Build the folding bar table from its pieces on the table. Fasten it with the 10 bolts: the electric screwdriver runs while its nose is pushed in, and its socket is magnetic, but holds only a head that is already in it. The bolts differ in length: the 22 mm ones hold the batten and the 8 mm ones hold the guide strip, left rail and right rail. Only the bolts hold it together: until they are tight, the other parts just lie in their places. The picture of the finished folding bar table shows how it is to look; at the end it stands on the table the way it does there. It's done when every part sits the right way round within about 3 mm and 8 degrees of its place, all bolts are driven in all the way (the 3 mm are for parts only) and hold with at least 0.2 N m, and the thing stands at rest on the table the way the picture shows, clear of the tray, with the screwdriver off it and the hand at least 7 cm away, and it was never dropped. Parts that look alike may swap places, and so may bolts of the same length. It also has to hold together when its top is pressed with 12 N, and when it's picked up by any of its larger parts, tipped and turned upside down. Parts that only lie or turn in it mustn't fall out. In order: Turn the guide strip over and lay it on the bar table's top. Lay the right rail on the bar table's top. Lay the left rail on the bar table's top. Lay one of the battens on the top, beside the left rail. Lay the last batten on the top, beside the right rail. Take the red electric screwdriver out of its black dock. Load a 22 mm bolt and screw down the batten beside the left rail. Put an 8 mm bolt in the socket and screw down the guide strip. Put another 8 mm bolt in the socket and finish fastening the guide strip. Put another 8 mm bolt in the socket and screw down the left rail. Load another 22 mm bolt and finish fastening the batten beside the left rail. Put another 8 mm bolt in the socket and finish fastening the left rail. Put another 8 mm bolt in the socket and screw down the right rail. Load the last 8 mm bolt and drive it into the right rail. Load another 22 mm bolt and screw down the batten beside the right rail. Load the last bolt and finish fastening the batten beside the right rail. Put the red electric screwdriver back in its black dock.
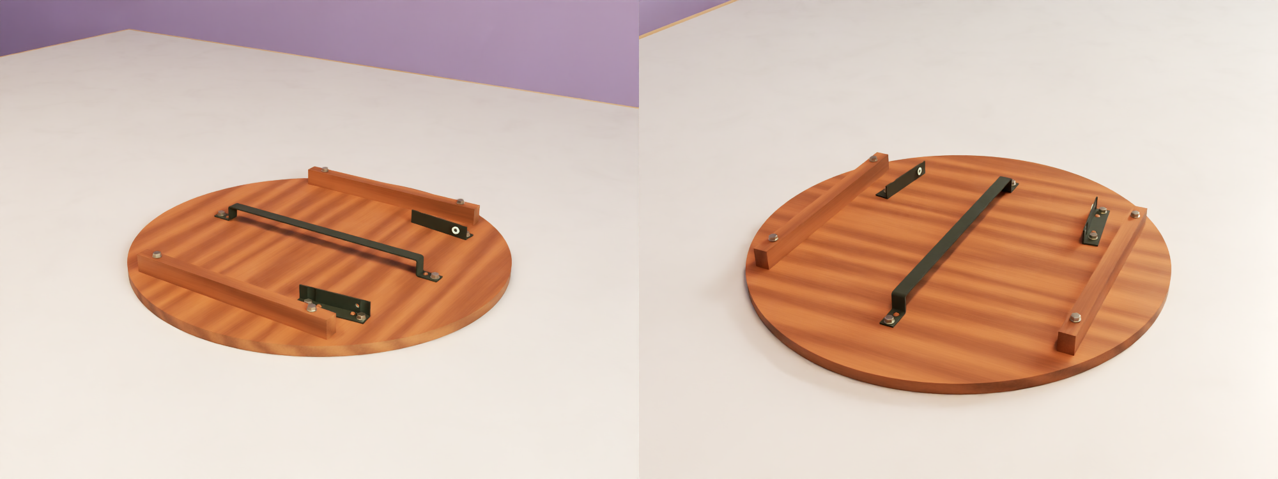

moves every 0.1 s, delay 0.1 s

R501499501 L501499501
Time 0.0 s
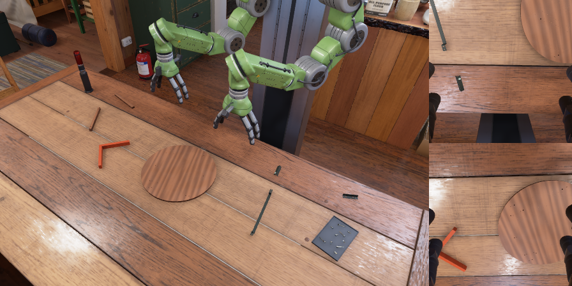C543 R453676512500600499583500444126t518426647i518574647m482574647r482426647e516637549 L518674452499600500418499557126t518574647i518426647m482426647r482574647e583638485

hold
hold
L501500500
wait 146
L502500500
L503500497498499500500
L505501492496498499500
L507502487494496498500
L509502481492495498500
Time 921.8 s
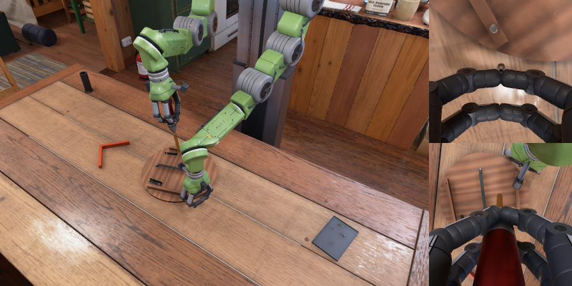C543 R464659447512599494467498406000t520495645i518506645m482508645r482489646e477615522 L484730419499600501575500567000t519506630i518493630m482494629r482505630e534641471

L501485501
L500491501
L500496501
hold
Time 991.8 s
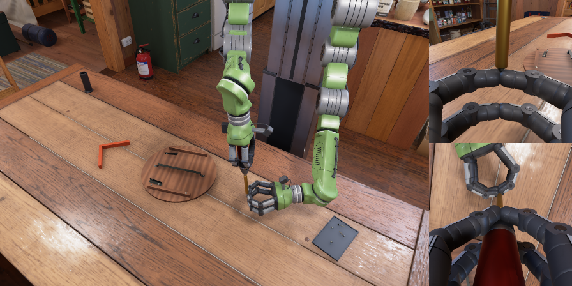C543 R522668408513599493467497406000t520495645i518506645m482508645r482489646e519617487 L526710404401511500500505600000t518506631i518494631m482494630r482506630e600655465

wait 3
R500499502499493500500
R500500502498480501500
R500500501496468502500
R500499501495463502500
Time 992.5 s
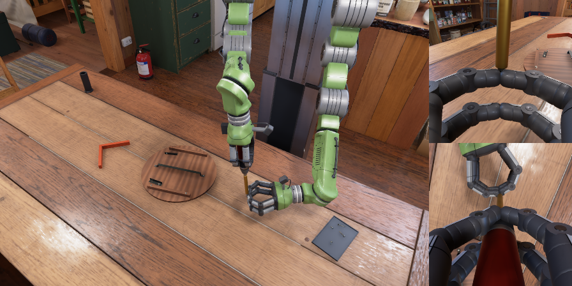C543 R522669408513599493485495401000t520495645i518506645m482508645r482489646e519618487 L526710404401511499500505600000t518506631i518494631m482494630r482506630e600655465

R500499502495466502500
R500499502497474501500
R500499502499492500500
R500498501502516499500
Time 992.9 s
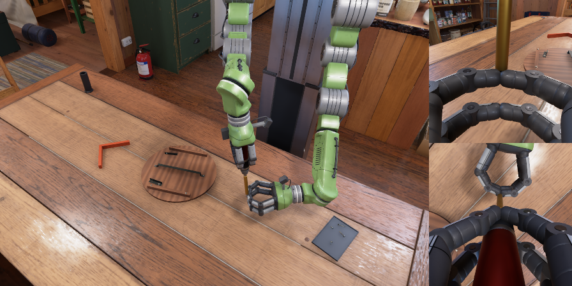C543 R521669408514599493525490404000t520495645i518506645m482508645r482489646e519620486 L526710404401511499500505600000t518506630i518494631m482494630r482506630e600655465

R500499502505536498500
R500499502506547497500e500494501
R499499502506551497500
R499499502507552497500
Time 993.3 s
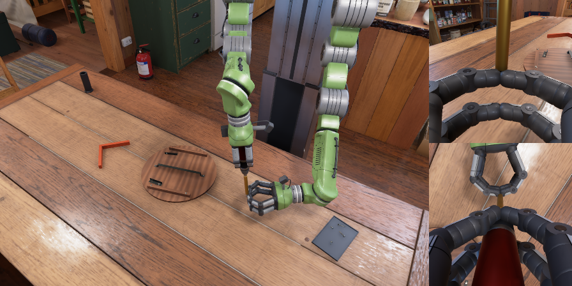C543 R522669408513599493485495401000t520495645i518506645m482508645r482489646e519618487 L526710404401511500500505600000t518505630i518493631m482494630r482506630e600655465

R500498502506549497500e500493500
R500498502505544498500e501500500
R500499502504528499500
R500498502501506500500
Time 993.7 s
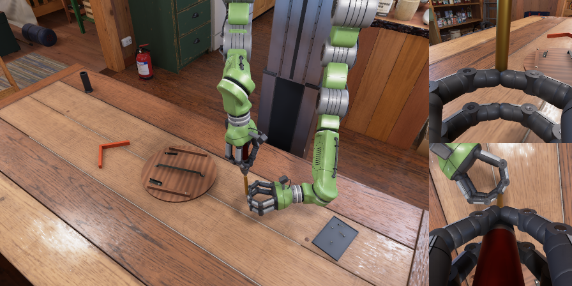C543 R522669407512599493425505434000t520495645i518506645m482508645r482489646e519616488 L526710404401511500500505600000t518506630i518493631m482494630r482506630e600655465

R500498502498485501500
R500499502496470501500
R500498501495464502500
R500498501495464502500
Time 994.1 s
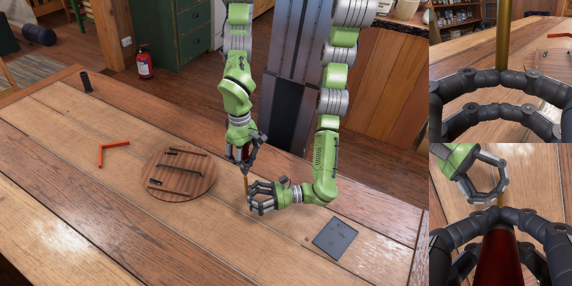C543 R522669407513599493434503425000t520495645i518506645m482508645r482489646e519617488 L526710404401511500500505600000t518506630i518493631m482494630r482506630e600655465

R500498501497472501500
R500499502498486500500
R500499502499496500500
hold
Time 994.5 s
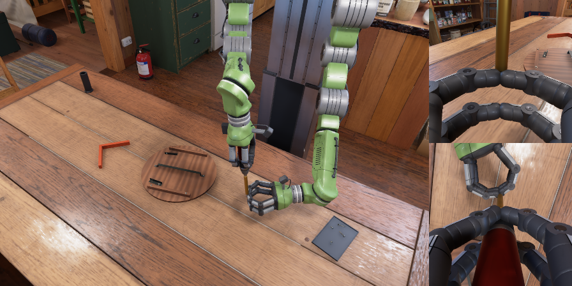C543 R522669407513599493467498406000t520495645i518506645m482508645r482489646e519618487 L526710404401511499500505600000t518505630i518493631m482494630r482506630e600655465

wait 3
Li500514490
Lt500494496i500513491m500511493r500489493
Lt500495497i500511493m500509495r500491495
Lt500496498i500509494m500508496r500492496
Li500508494m500507496r500493496
L500500501t500497499i500508495m500506497r500494497
L500501501i500507495
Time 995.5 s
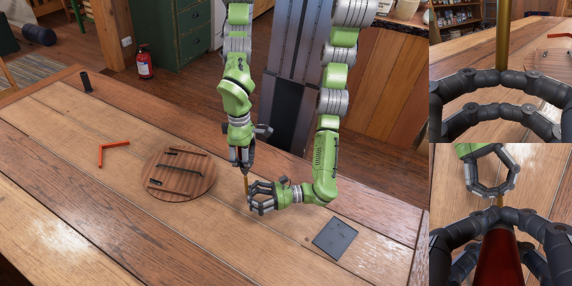C543 R522669407513599493467498406000t520495645i518506645m482508645r482489646e519619487 L526710404401511500500505600000t518506631i518494631m482494630r482506631e600655465

L500501502m500505497r500495497
L500502502
L500504502t500498499
L501506501i500506496
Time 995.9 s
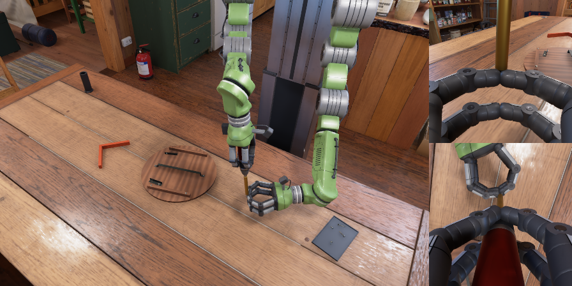C543 R522669408513599493467498406000t520495645i518506645m482508645r482489646e519619487 L526711404401511500500505600000t518506631i518493631m482494631r482506631e600655465

R499496501 L501507501m500504498r500496498
L501505500t500498499i500503499
L500504501i500503498
hold
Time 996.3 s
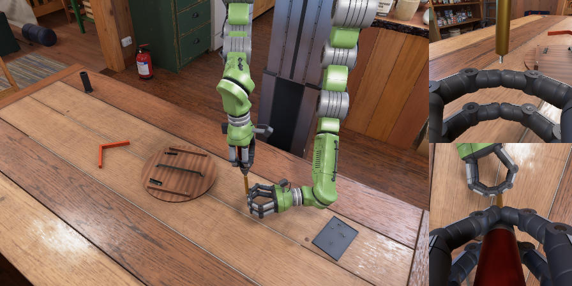C543 R522668407513599493467498406000t520495645i518506645m482508645r482489646e519618487 L527714404401510500500505600000t518505630i518495630m482494631r482506631e600656463

Lr500495497
hold
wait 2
R500499502
hold
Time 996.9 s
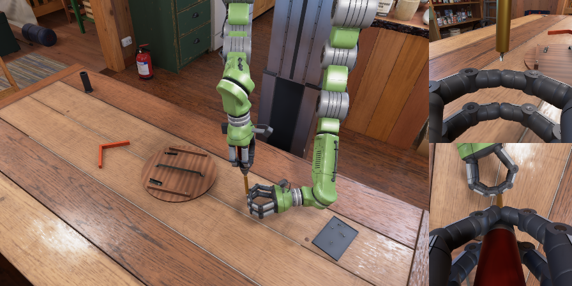C543 R522669407513599493467498406000t520495645i518506645m482508645r482489646e519618487 L527714404401511499500505600000t518505630i518495630m482494631r482506631e600656462

hold
hold
hold
hold
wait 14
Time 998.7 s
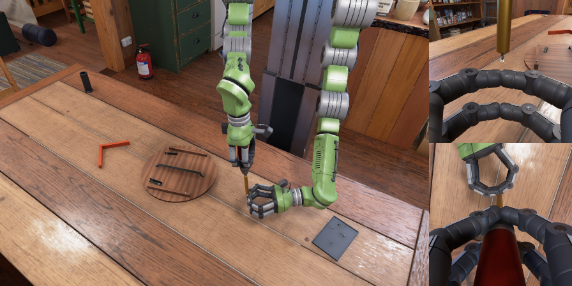C543 R522669407513599493467498406000t520495645i518506645m482508645r482489646e519618487 L527714404401511499500505600000t518505630i518495630m482494631r482506631e600656462

hold
hold
hold
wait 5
R498498502 L501499501498501500500r500496498
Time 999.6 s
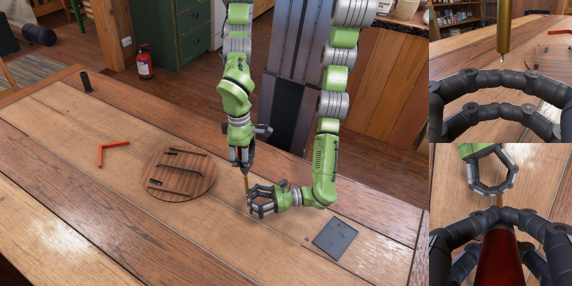C543 R522669407513599493467498406000t520495645i518506645m482508645r482489646e519618487 L527714404401511499500505600000t518505630i518495630m482494631r482506631e600656462

R496499504 L503500501495502499500t500501499i500500499m500501498r500499498
R491500506 L505500501491504498500t500504500i500496500m500497499r500503499
R486502508500500501500 L508499500486506497500t500505501i500494501m500496500r500504500
R480502510501500501500 L512499500481508496500t500504501i500495501
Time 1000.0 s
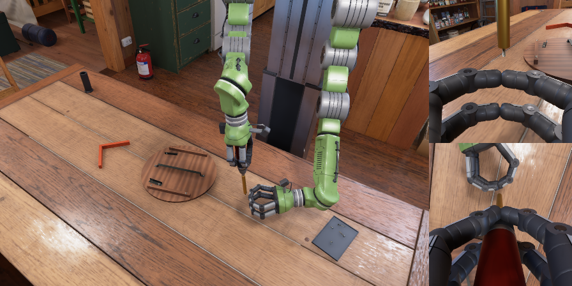C543 R519669409513599493467498406000t520495645i518506645m482508645r482489646e517619488 L529715404401513503506517598000t518508630i518492630m482492630r482508630e600656461

R475505513501500501500 L516500499475511495500
R471506515501500501500 L518500499471513494500
R469506516 L519500498469515494500
R469505516501500501500 L519500498469516494500
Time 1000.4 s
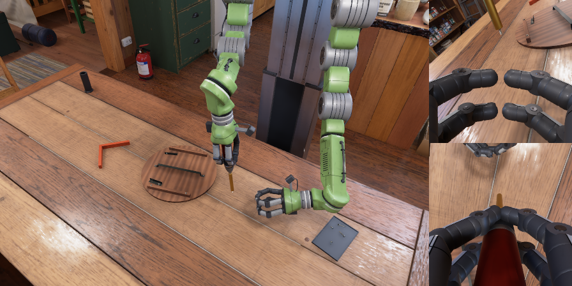C543 R507672414512599494467498406000t520495645i518506645m482508645r482489646e513621492 L536716403404524513524552582005t518510631i518489631m482490630r482510630e602656460

R468506516501500502500 L520500498469516494500
R468506516501500502500 L520501499469517494500
R468506516 L520501499470518494500
R469506516501500501500 L520500498470518494500
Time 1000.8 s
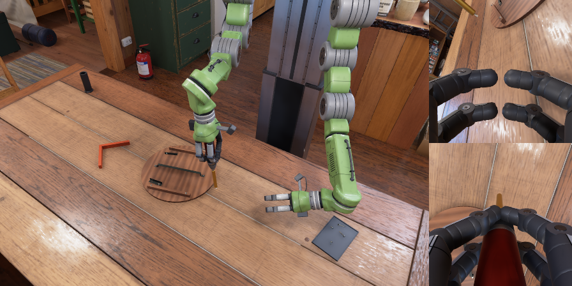C543 R494675420510599496467499406000t520495645i518506645m482508645r482489646e509623495 L545716402411539521545578544005t518510631i518489631m482490630r482510630e603655459

R468506516501500502500 L521500498471519494500
R468506516501500502500 L521500499472520494500
R468505515 L520499498472521494500
R469506516501500501500e488508503 L520500499472522494500
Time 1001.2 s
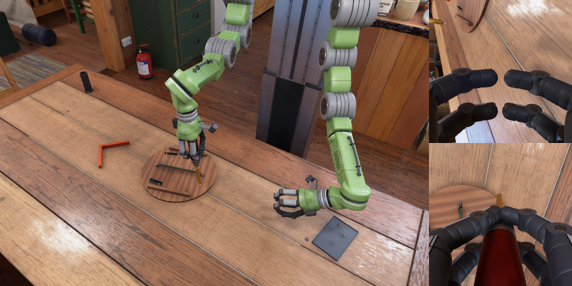C543 R482678425508600497467500406000t520495645i518506645m482508645r482489646e506625497 L553717401419554524556583502005t518510631i518489631m482490630r482510631e604655460

R469506516501500502500 L521500498473523494500e500498501
R469507517501500502500 L521501499475523494500
R469505515 L521499498475524493500
R469508517501500501500 L522502500476525492500
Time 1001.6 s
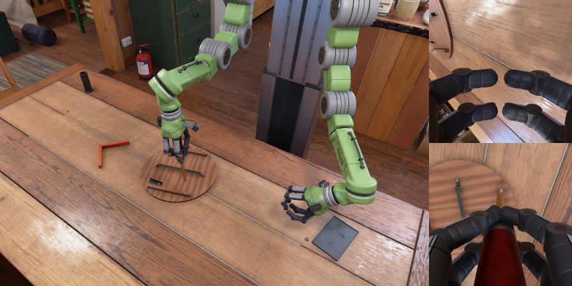C543 R469681431506600498467500406000t520495645i518506645m482508645r482489646e501627499 L561718400433570524555569454005t518510631i518489631m482490630r482510631e604655461

R469505515501500502500 L522500499477526492500
R469506516 L521501500478526492500
R468506516501500502500 L522501499479527491500
R468506516501500502500 L522501499480528490500
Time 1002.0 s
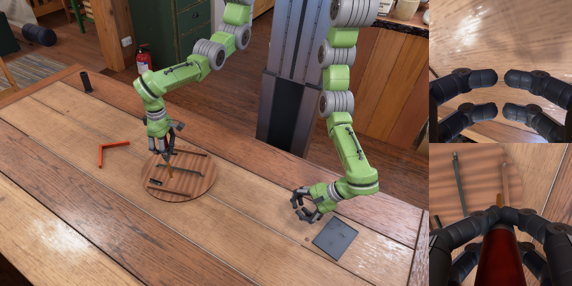C543 R454685438505600500467501406000t520495645i518506645m482508645r482489646e494628501 L572719399452586519534538414005t518510631i518489631m482490630r482510631e604657465

R469506515 L522501499482529489500
R470506515501500502500 L523501499483529489500
R471506515e486505500 L524501498484529488500
R474507513 L523501499486529487500e498505508
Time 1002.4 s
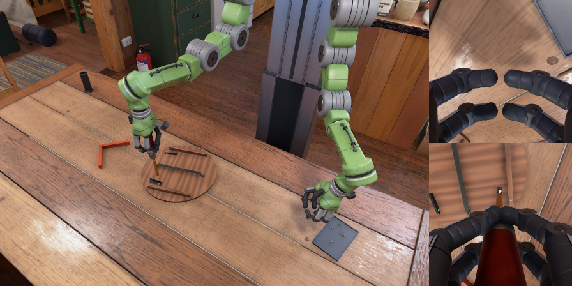C543 R443688443503600501467502406000t520495645i518506645m482508645r482489646e490628501 L580719398470595513503514401005t518510631i518489631m482490630r482510631e604658467

R479507511500500501500 L523502500488529486500
R484506508500500502500 L521500498490527487500
R492509506 L518503500492523489500
R496506503 L514501499494517491500
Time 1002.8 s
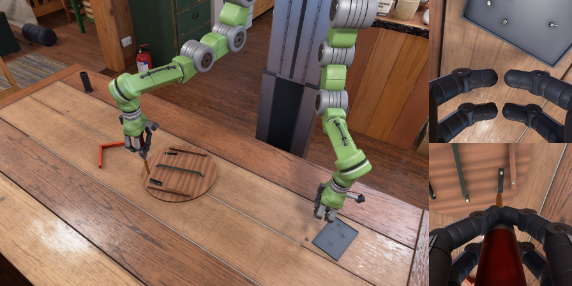C543 R434692447502600502467502406000t520495645i518506645m482508645r482489646e485630501 L590721397494600503462501408005t518510631i518489631m482490630r482510631e603661472

R499504501 L510501500496512494500
R500501501 L507500500498507496500
hold
R501499501
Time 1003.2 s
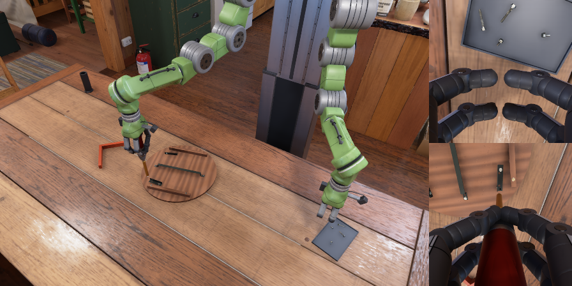C543 R433694447501600502467502406000t520495645i518506645m482508645r482489646e485631501 L593721397500600500451500413005t518510631i518489631m482490630r482510631e603661474

hold
hold
hold
hold
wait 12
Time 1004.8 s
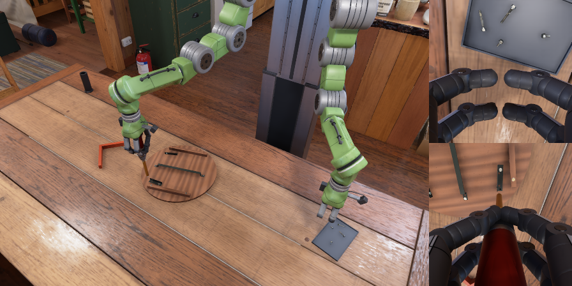C543 R433694447501600502467502406000t520495645i518506645m482508645r482489646e485631501 L593721397500600500451500413005t518510631i518489631m482490630r482510631e603661474

hold
hold
hold
hold
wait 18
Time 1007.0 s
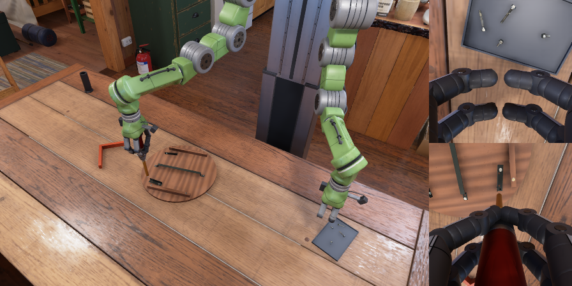C543 R433694447501600502467502406000t520495645i518506645m482508645r482489646e485631501 L593721397500600500451500413005t518510631i518489631m482490630r482510631e603661474

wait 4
R501499501
R502501500
R503503499
R504505498
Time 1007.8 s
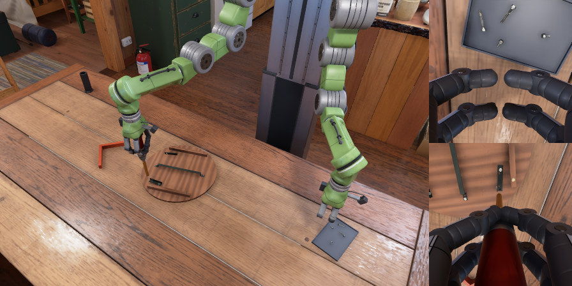C543 R433694447501600502467502406000t520495645i518506645m482508645r482489646e485631501 L593721397500600500451500413005t518510631i518489631m482490630r482510631e603661474

R504507499
R504507500
R503505501
R501502501
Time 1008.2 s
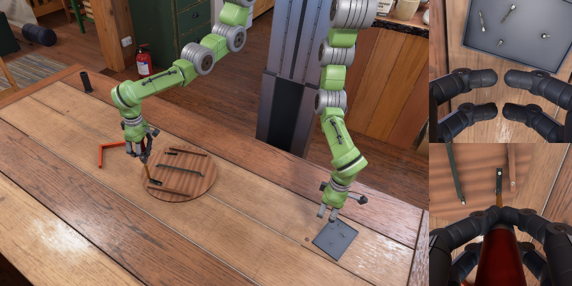C543 R435698446501600502467502406000t520495645i518506645m482508645r482489646e486633501 L593721397500600500451500413005t518510631i518489631m482490630r482510631e603661474

hold
hold
R501499501
hold
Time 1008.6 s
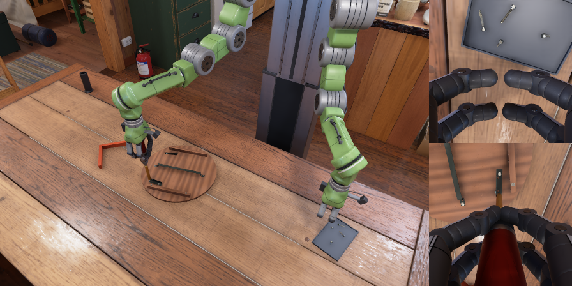C543 R435699446501600502467502406000t520495645i518506645m482508645r482489646e486633501 L593721397500600500451500413005t518510631i518489631m482490630r482510631e603661474

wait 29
R501499501
R501502501
R501503501
hold
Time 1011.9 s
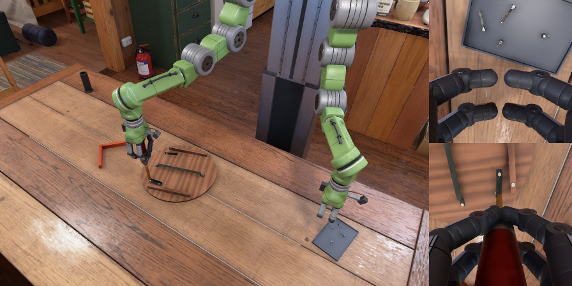C543 R435699446501600502467502406000t520495645i518506645m482508645r482489646e486633501 L593721397500600500451500413005t518510631i518489631m482490630r482510631e603661474

hold
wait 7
R500499501
R500500501
hold
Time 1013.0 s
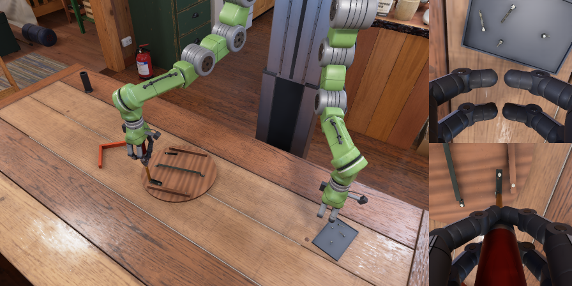C543 R435700446501600502467502406000t520495645i518506645m482508645r482489646e486633501 L593721397500600500451500413005t518510631i518489631m482490630r482510631e603661474

R501500501
R501501501
hold
R501502501
R501503501
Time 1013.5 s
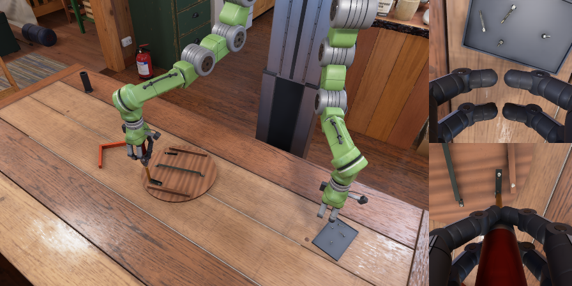C543 R435700446501600501467502406000t520495645i518506645m482508645r482489646e485633501 L594721397500600500451500413005t518510631i518489631m482490630r482510631e603661474

R501504501
hold
hold
hold
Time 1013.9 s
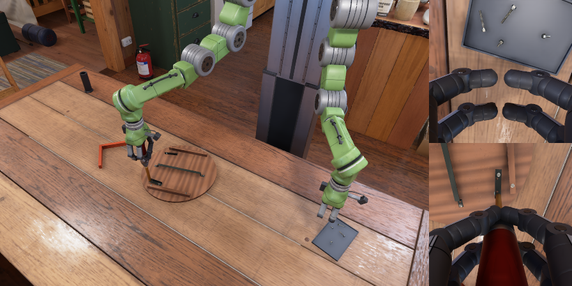C543 R435701446501600501467502406000t520495645i518506645m482508645r482489646e485633501 L594721397500600500451500413005t518510631i518489631m482490630r482510631e603661474

hold
R501503502501500500500
hold
hold
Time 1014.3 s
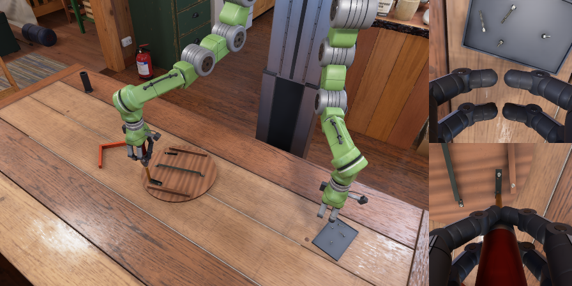C543 R435701446501600502467502406000t520495645i518506645m482508645r482489646e485633501 L594721397500600500451500413005t518510631i518489631m482490630r482510631e603661474

hold
hold
hold
hold
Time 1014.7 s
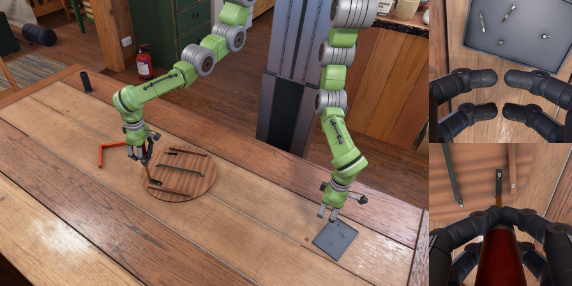C543 R435701446501600502467502406000t520495645i518506645m482508645r482489646e485633501 L594721397500600500451500413005t518510631i518489631m482490630r482510631e603661474

hold
hold
hold
hold
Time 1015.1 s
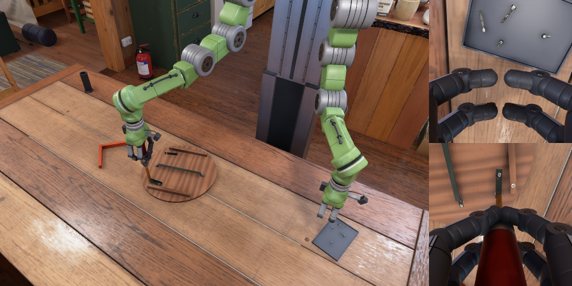C543 R435701446501600502467502406000t520495645i518506645m482508645r482489646e485633501 L594721397500600500451500413005t518510631i518489631m482490630r482510631e603661474

R500503501
hold
hold
R501503502
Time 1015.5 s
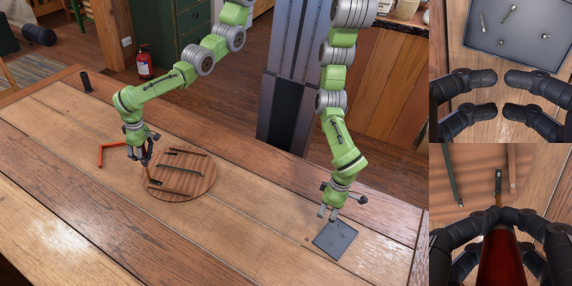C543 R435701446501600502467502406000t520495645i518506645m482508645r482489646e485633500 L594721397500600500451500413005t518510631i518489631m482490630r482510631e603661474

R501503502501500500500
hold
hold
hold
